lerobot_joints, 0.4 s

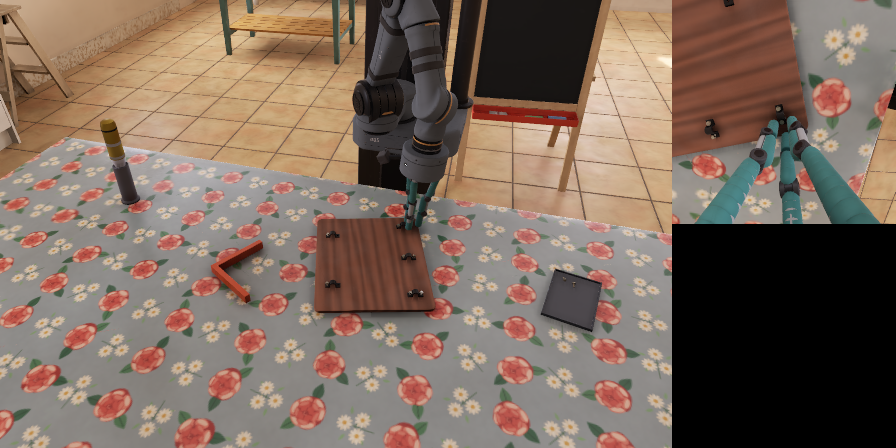R joints 2 -44 14 138 -17 35 -98, 405 133 27, 3 -8 -100, -67 -74 4, 18. Torso joints 623. Base. Camera 1396 269 766, -76 -25 -60, -31 95 -1
{"j1.pos": 2.2, "j2.pos": -43.7, "j3.pos": 13.6, "j4.pos": 138.4, "j5.pos": -17.1, "j6.pos": 34.7, "j7.pos": -97.8, "grip.pos": 14, "t1.pos": 623.3, "forward.pos": 0.0, "left.pos": 0.0, "turn_left.pos": 0.0}

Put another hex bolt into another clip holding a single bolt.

{"j1.pos": 2.1, "j2.pos": -43.4, "j3.pos": 8.4, "j4.pos": 135.6, "j5.pos": -18.0, "j6.pos": 43.9, "j7.pos": -102.5, "grip.pos": 14, "t1.pos": 623.3, "forward.pos": 0.0, "left.pos": 0.2, "turn_left.pos": 0.0}
